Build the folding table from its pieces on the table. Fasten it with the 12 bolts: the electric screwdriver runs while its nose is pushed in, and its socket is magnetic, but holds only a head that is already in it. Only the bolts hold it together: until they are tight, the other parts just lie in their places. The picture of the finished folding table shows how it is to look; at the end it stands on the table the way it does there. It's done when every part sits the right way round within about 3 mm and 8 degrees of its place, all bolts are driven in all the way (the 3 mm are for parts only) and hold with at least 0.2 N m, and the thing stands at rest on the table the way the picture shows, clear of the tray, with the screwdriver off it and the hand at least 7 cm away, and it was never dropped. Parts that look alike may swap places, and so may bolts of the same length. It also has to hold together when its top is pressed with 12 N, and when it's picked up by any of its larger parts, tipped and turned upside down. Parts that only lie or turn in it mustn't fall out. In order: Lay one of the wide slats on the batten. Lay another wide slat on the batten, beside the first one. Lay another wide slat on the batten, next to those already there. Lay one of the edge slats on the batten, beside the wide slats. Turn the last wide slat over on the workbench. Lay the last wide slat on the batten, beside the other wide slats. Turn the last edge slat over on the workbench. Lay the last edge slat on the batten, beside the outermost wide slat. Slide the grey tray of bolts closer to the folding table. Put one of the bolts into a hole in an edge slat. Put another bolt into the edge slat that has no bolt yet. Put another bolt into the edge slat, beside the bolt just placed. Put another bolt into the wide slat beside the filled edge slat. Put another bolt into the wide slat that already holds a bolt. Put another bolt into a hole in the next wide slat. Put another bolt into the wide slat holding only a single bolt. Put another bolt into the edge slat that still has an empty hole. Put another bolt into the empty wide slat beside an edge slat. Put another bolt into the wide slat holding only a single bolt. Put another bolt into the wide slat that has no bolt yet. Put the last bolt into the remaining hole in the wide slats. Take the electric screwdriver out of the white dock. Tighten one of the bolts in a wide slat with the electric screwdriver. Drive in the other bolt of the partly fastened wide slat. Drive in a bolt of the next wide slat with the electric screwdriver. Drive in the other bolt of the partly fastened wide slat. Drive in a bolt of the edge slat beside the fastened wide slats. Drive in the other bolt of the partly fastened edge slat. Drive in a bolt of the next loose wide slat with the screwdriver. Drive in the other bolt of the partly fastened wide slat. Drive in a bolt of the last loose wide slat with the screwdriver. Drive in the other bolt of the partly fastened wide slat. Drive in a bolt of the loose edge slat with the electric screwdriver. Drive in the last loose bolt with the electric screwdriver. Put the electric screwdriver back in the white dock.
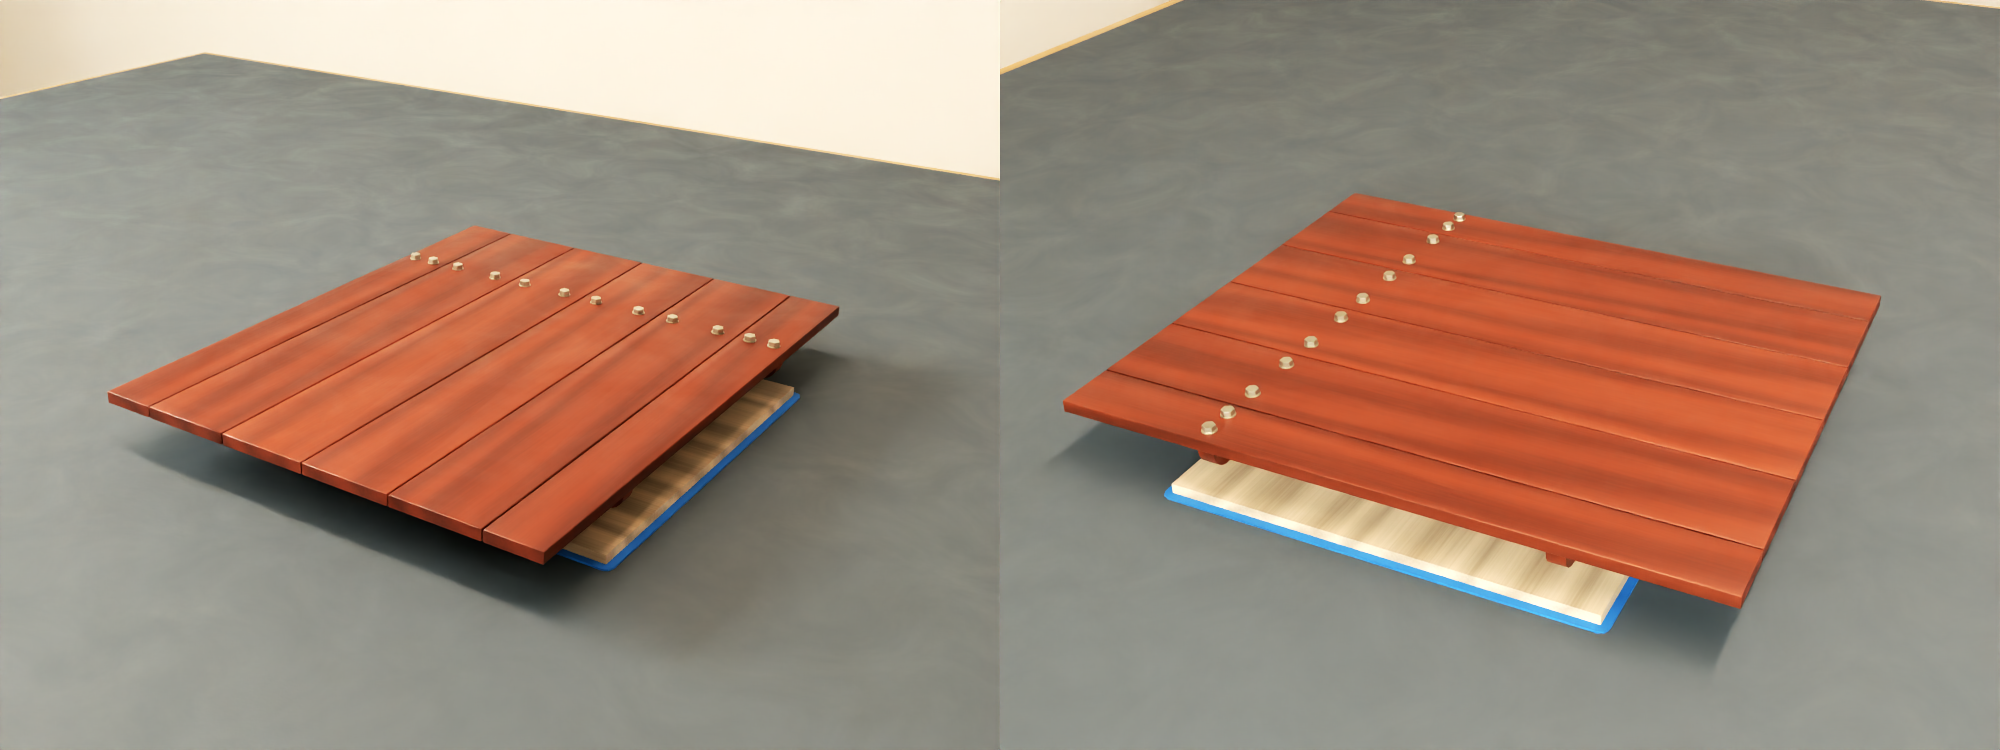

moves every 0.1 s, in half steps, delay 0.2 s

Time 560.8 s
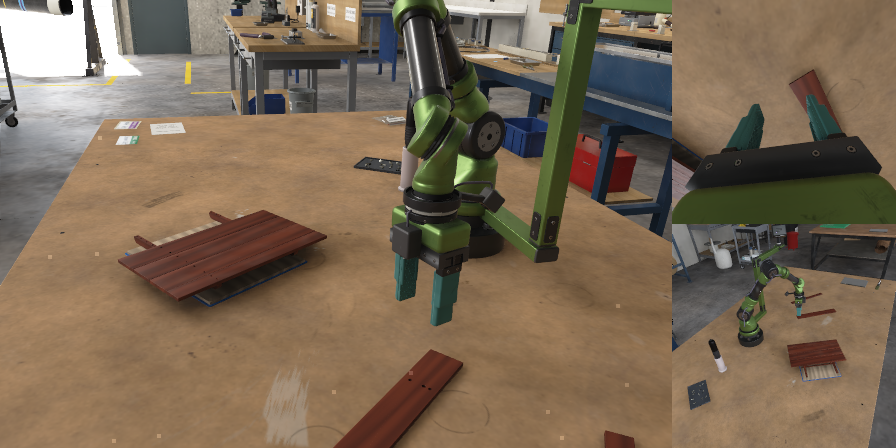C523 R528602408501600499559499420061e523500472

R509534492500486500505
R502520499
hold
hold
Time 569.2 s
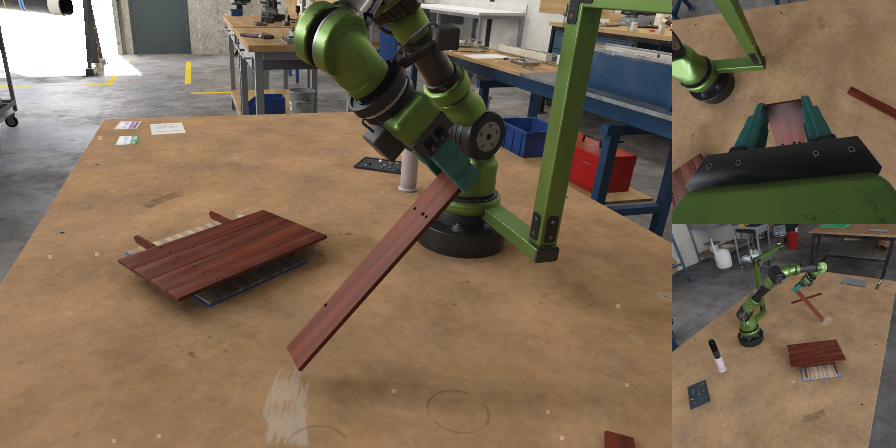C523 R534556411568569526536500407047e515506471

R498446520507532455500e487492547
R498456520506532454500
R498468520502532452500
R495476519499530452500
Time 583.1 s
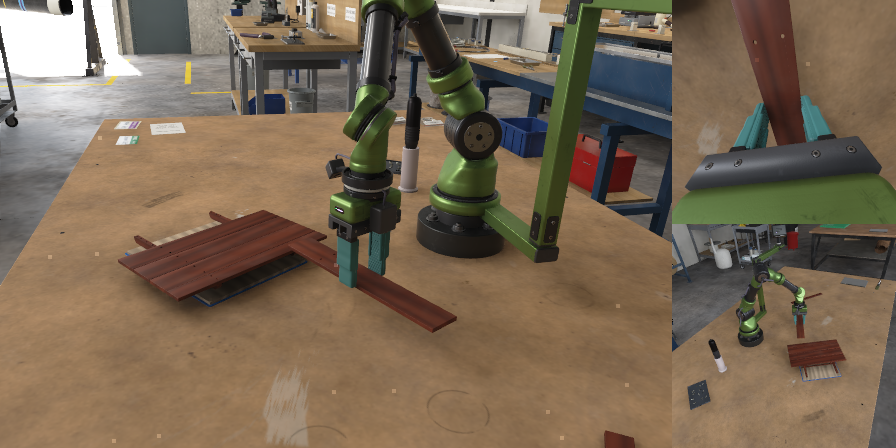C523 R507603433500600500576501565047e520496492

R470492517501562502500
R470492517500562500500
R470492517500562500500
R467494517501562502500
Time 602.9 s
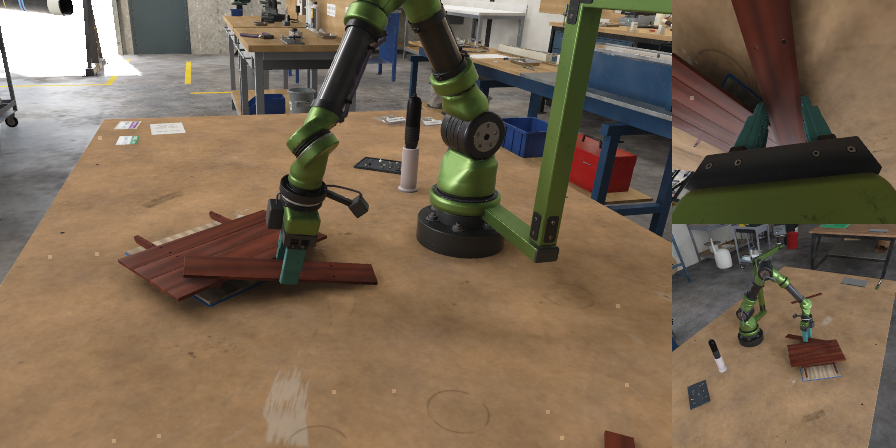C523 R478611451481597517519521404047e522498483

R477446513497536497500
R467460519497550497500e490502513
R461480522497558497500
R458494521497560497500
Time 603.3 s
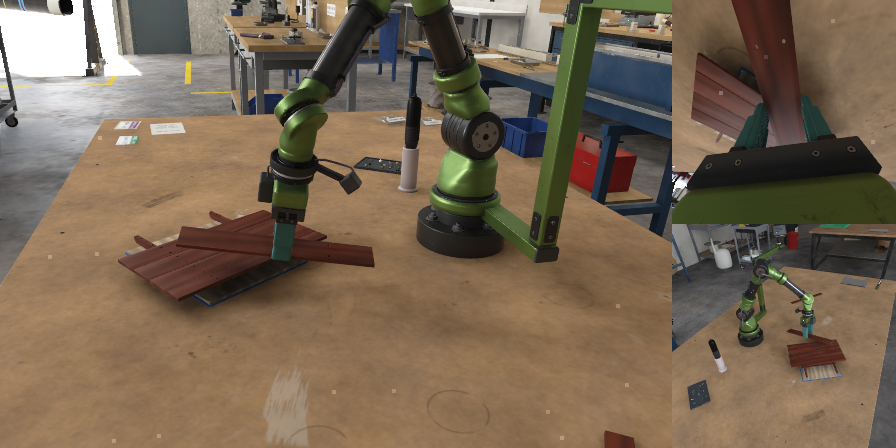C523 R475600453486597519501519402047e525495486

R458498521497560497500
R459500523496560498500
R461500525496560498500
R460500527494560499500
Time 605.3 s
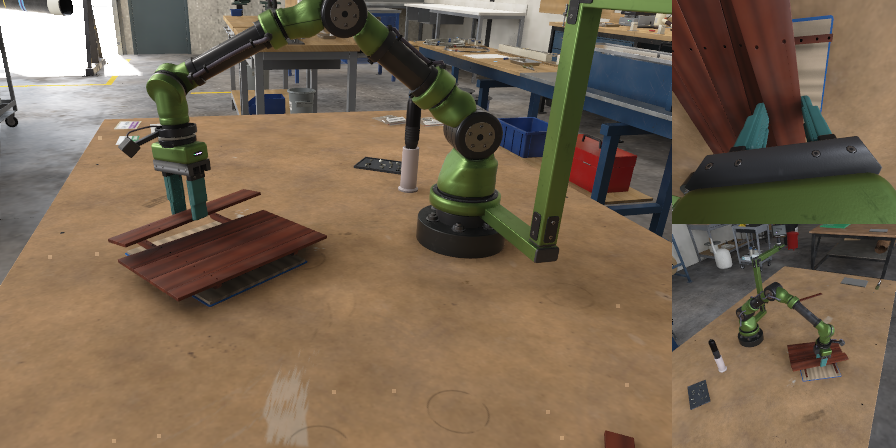C523 R431602486507600494422509562047e499514494

R498516501
hold
R500498500500500500500
hold
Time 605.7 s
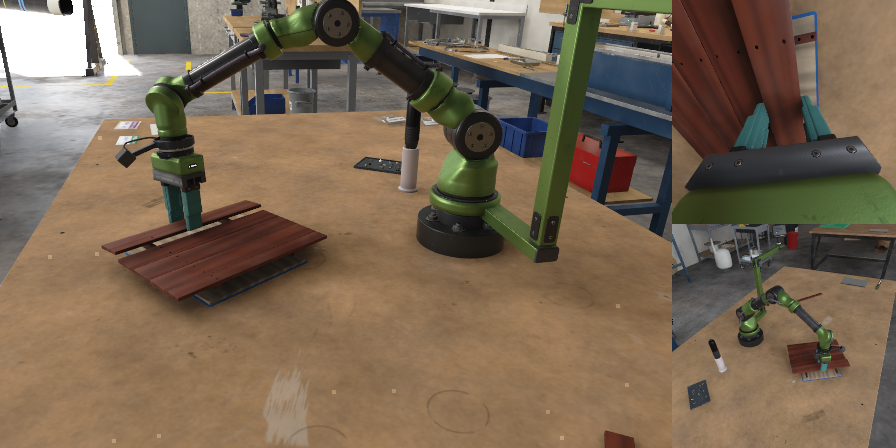C523 R429608487506600494426508567047e496518495

hold
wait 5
R503504497500502500500
R506506498
R504508499
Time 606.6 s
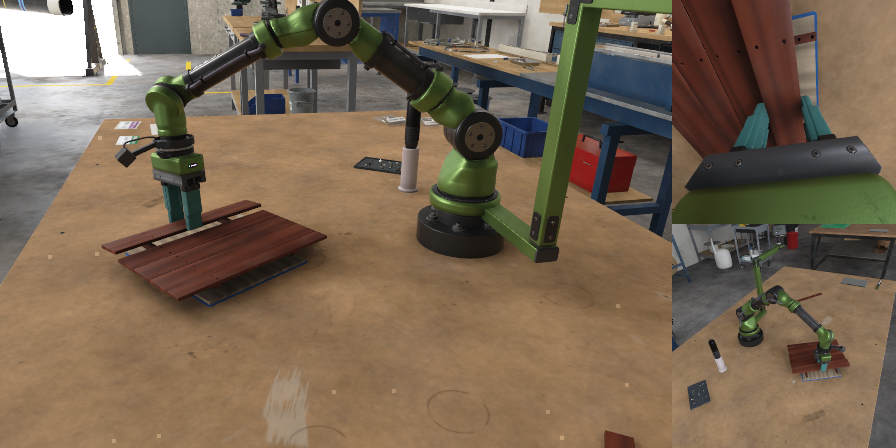C523 R429607487506600494426508567047e496518495

R502506499
R502506499
R500506500
R500506500
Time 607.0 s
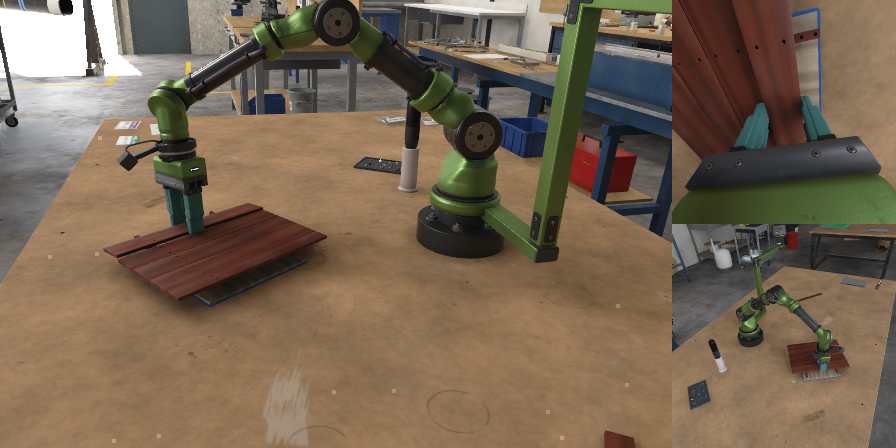C523 R429609487506600494426508567047e496518494

R502506499
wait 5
R502506499499500498515
R502506499499500498504
R502504499499500498505
R502500499
R502498499
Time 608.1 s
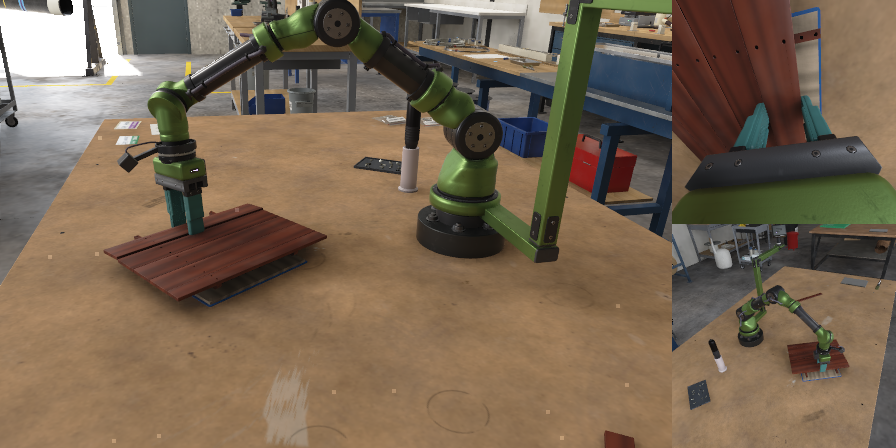C523 R429609487506600495426508567047e496518494

R500496500
hold
hold
hold
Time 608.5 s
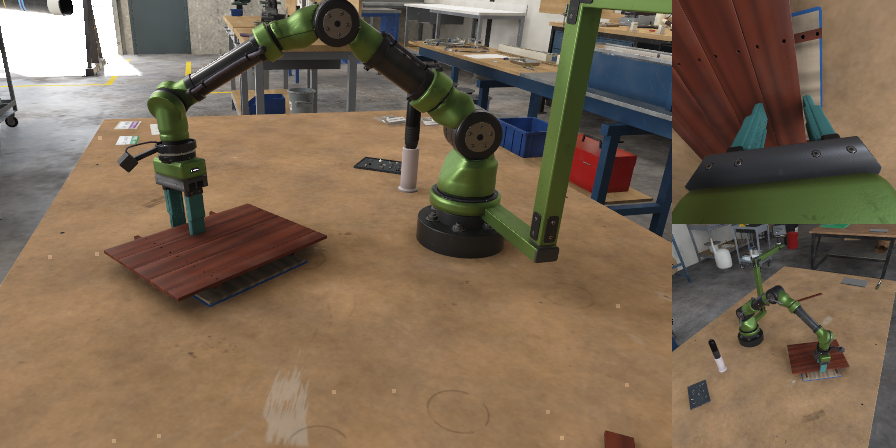C523 R430609487507600494427509567052e496518494

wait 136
R502482496500498500500
R506456492500494500500
R523452471501480502500
R544466443501464502500e534462488
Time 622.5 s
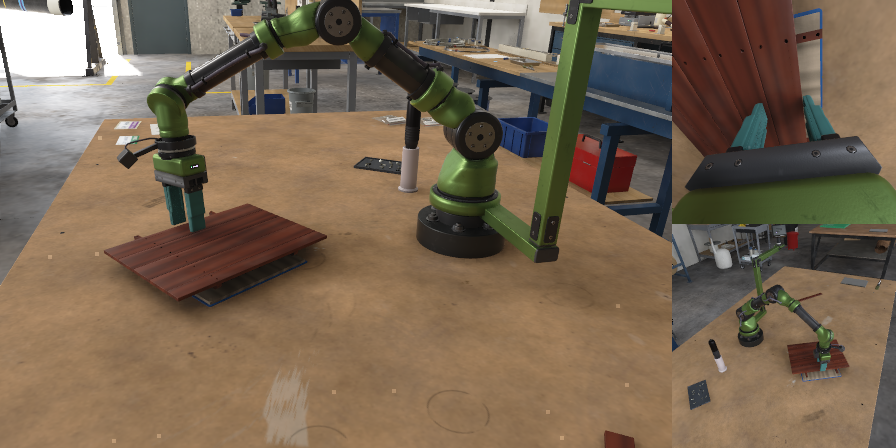C523 R430606486507600494426509566052e496517494

R556480423500452500500
R561490416500448500500
R562498415501448502500
R562502415501448502503
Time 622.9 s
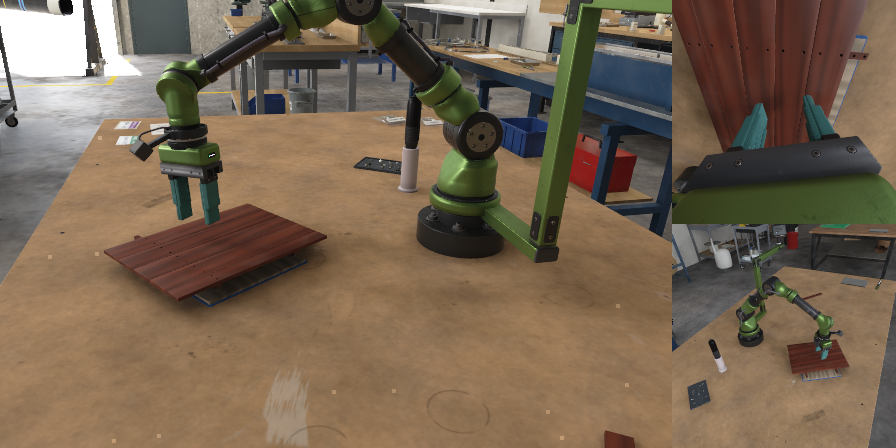C523 R440599474507600496410508543052e503510492

R564502417500446500500
R565502415500446500500
R569500417500446500500
R570500422500446500503
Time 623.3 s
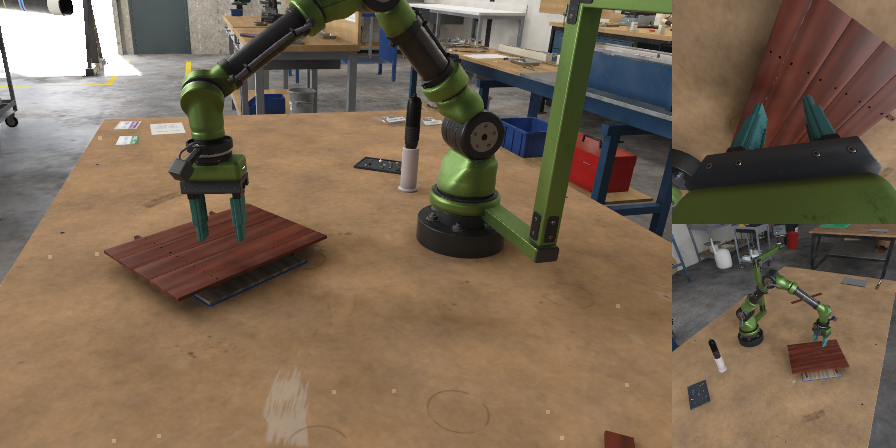C523 R453600455507600500400507504052e510505486

R568500426498446501495
R568504426498444501494
R568502426498444501500e512498483
R566500425500444500500
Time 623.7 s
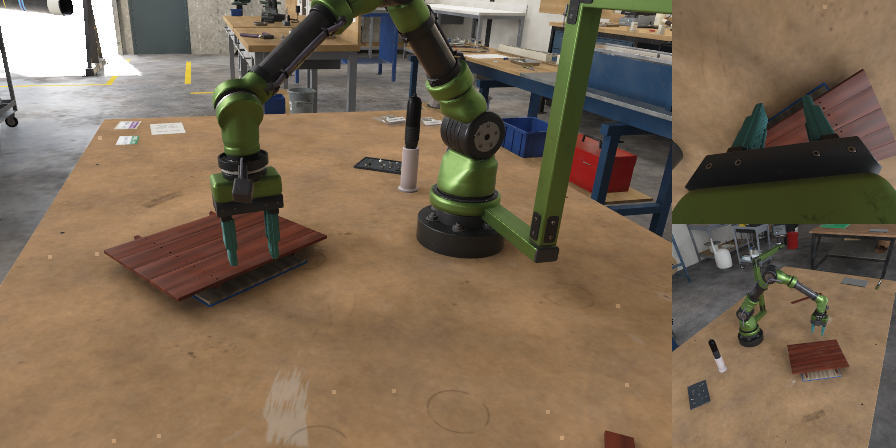C523 R468600438505600502407505463049e516502480

R568498429500442500500
R578496431498442501500
R583494434497442500500
R583496434497442500503
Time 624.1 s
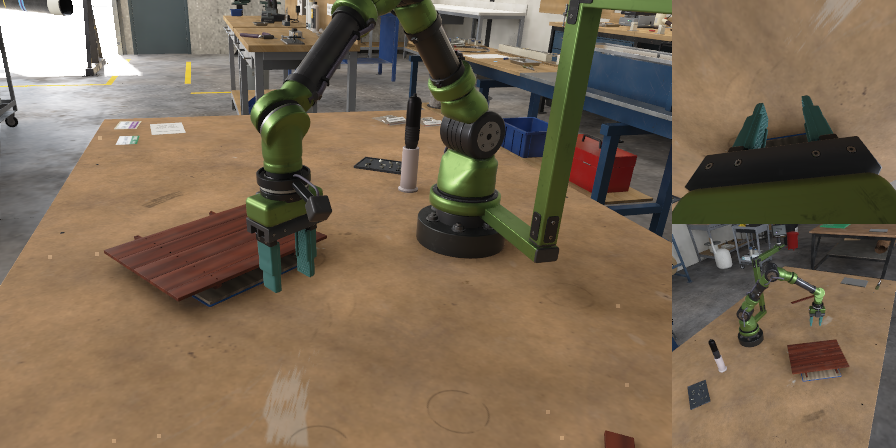C523 R484600422503600504431505427049e519502475

R584500436500442500500
R587504439500442500500
R587504442497442500500
R589502445497444500495
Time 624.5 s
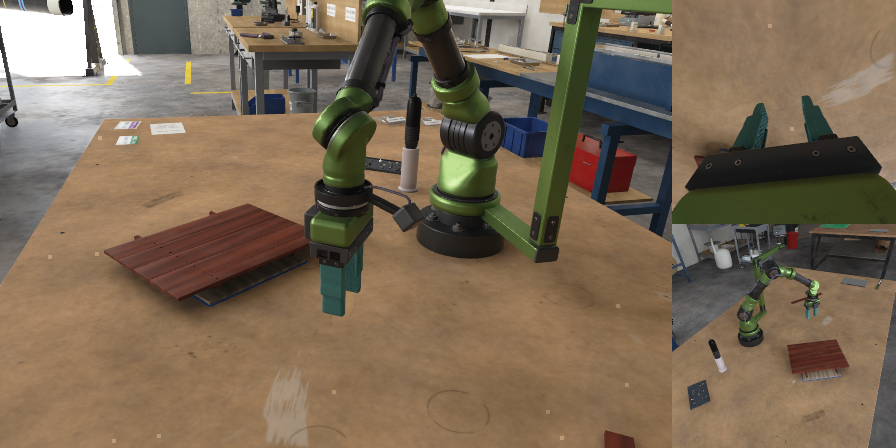C523 R502599408501600504469504405049e523502470

R589502445499444498500
R591502446499444498500
R593502447497446500505
R593502449497446500500
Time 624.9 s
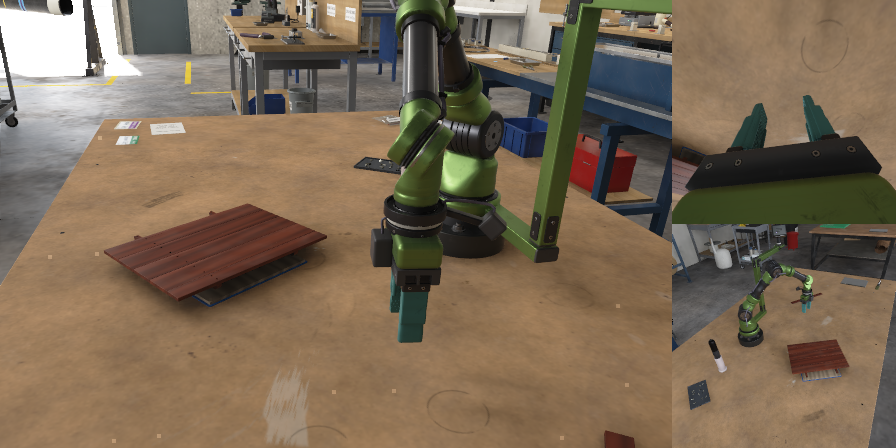C523 R519600398500600503507503400052e527503463

R593504452499448498500
R597506454499448498500e520526458
R597506454497448500500
R596502453497448500503
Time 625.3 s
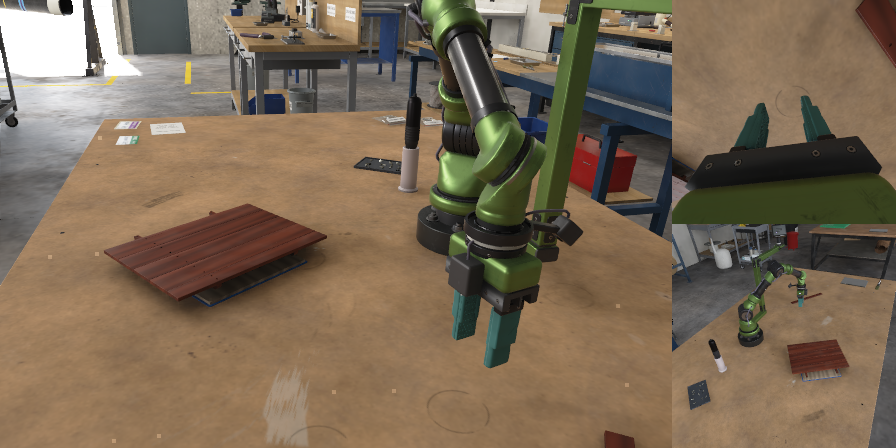C523 R542601385500600502550502414047e532507454

R596502453499448498500
R593506455499448498495e532542453
R584514460499452498500e522550454
R572524464499458498500e516558456
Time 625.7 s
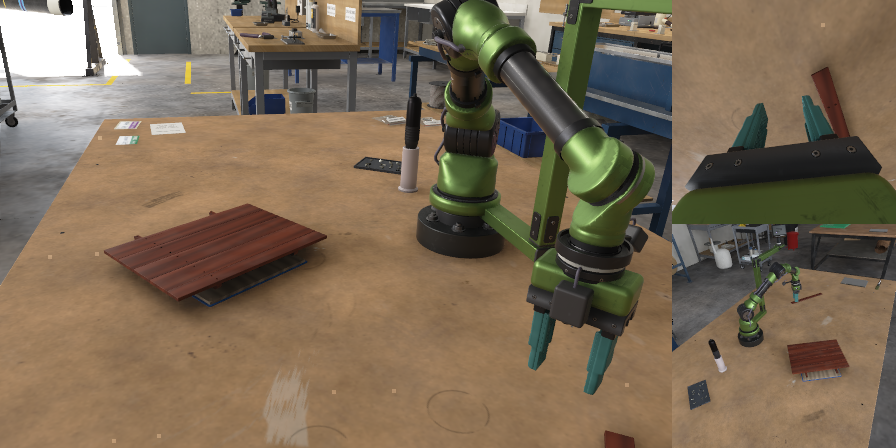C523 R563601375500600501580501440050e538514444

R549532475500472500505e506552464
R524536488500488500500e495540478
R507526496
hold
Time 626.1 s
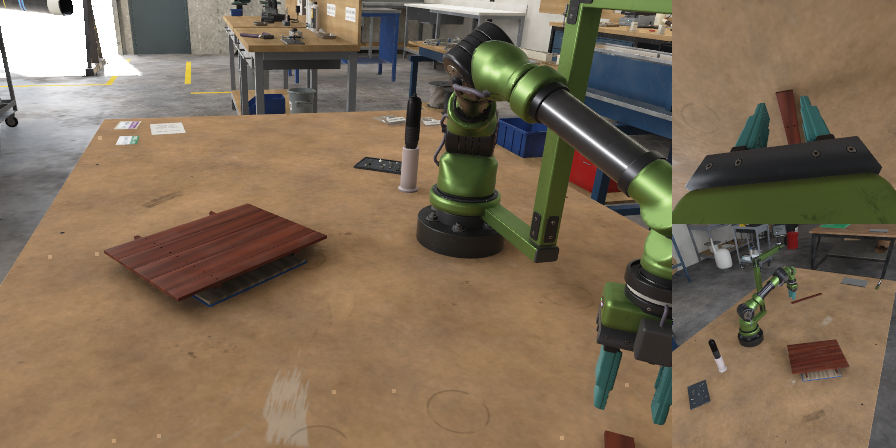C523 R576607369500600501593501463045e542525435

R500502500
hold
hold
hold
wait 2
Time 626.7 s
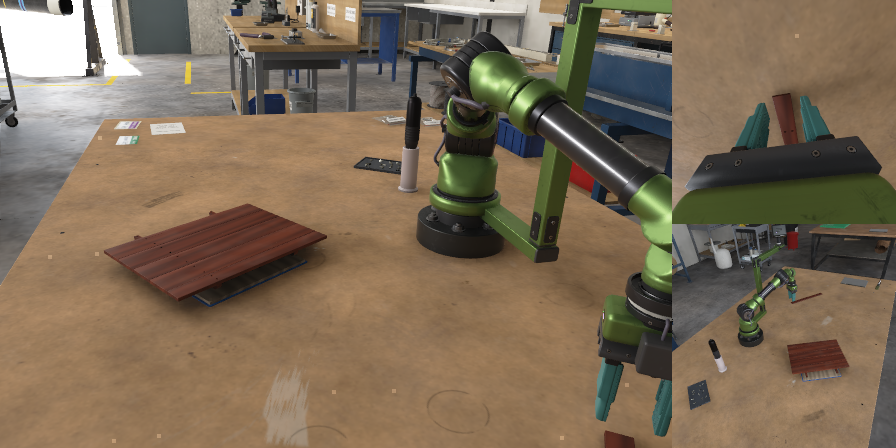C523 R577609369500600501593500463045e542528433

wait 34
R500500500500500500492
R497510500
R493524498
R493530498
R499526498
R500520500
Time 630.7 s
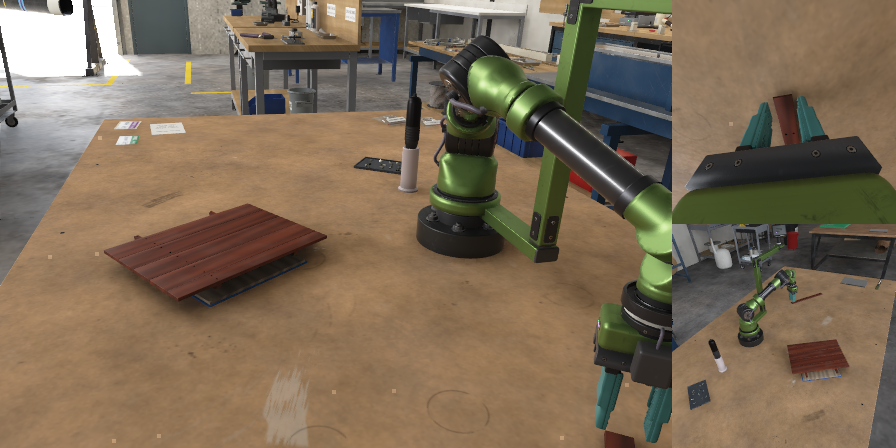C523 R576612368500600501593500463037e541529433

R500516500
R498514501
R500510500
R500506500
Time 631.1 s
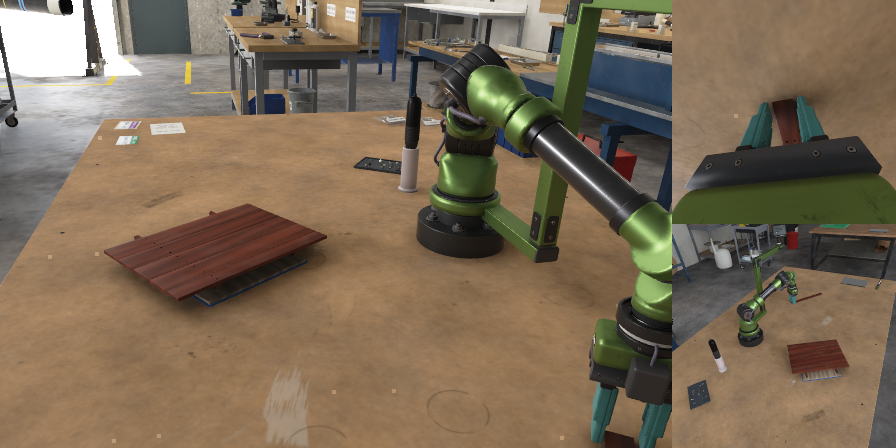C523 R576617368500600501593500463037e541532432

R500502500
hold
hold
hold
R500502500500500500482
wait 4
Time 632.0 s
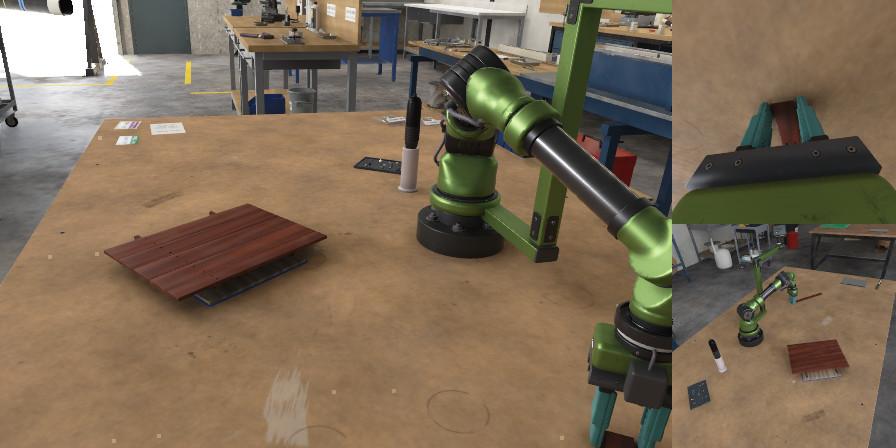C523 R576618368500600500593500463037e541532432

hold
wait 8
R498488501502500499504
R497464505504502499500e494488508
R492436509512508495500
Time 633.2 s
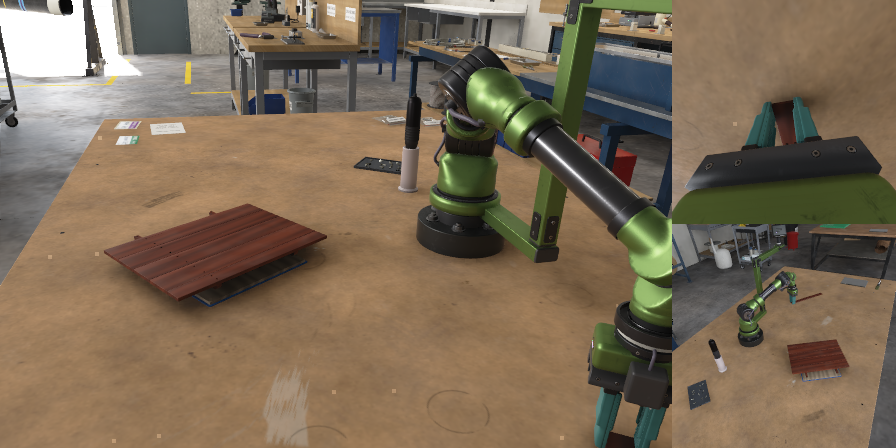C523 R576618368500600500593500463028e541532432

R486414517521514491500
R481404524525520487500
R479404528529522484500
R477406529530524483500
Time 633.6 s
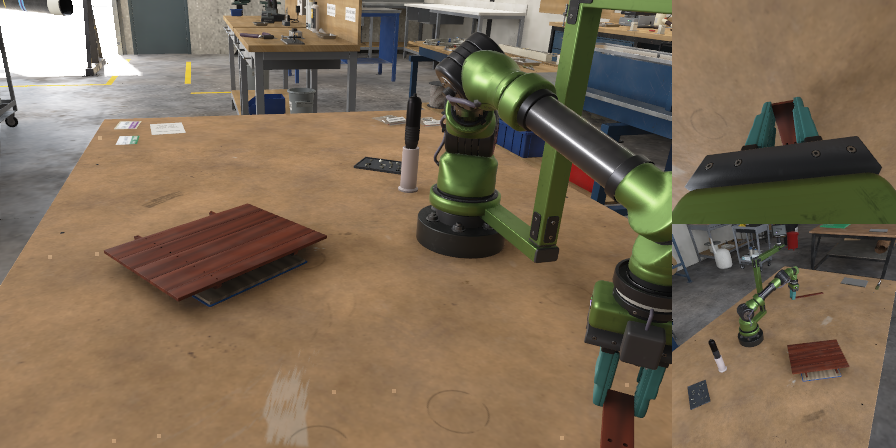C523 R573603371506599511590500456028e540528434

R476404530530524480500
R475406533531526477500
R478408536531528477500e479496509
R476412537529532476500
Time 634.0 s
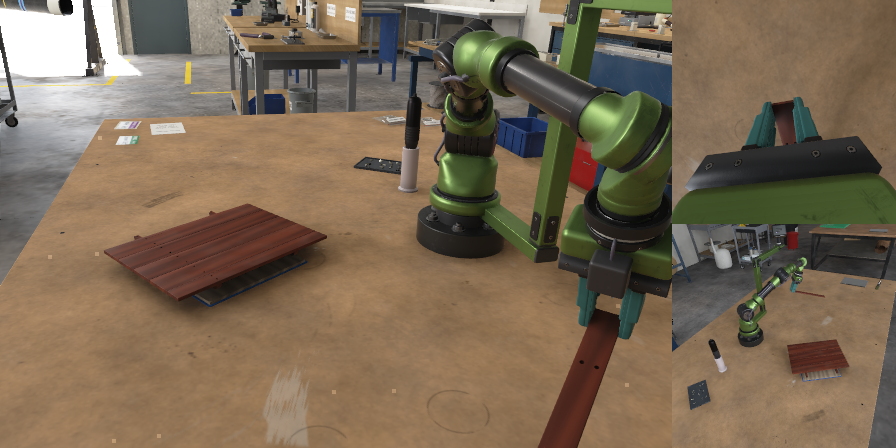C523 R568582378524592530580499440028e539525436

R472418538527536473500
R466424541524540470500
R462430545525540467500
R460434543523538465500
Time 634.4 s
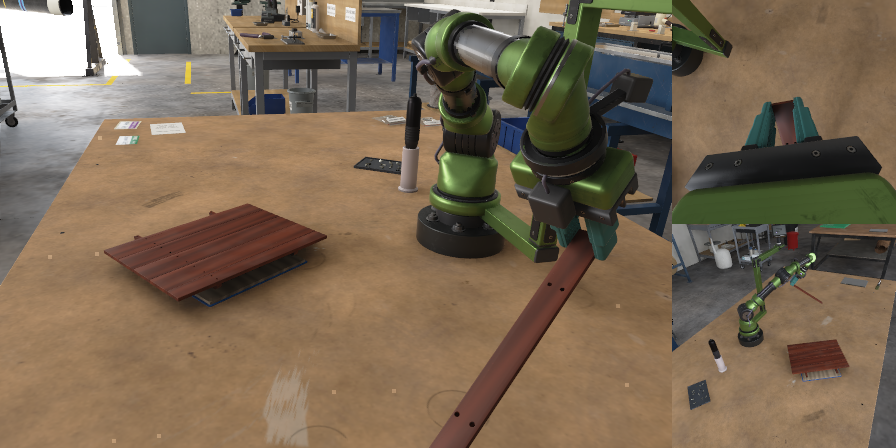C523 R563563386550578538562499422028e532522440

R461438540519538464500
R459444541516538463500
R457450543512538461500
R459456544511538460500
